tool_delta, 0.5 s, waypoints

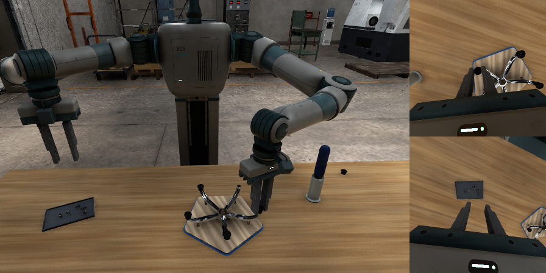R -406 367 590, 0 100 0, 97 0 24, 40. L 151 505 525, 0 100 0, -90 0 -44, 22. Camera 586, -1 46 89, 100 1 0

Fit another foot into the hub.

R500500500 L500499509500500500488
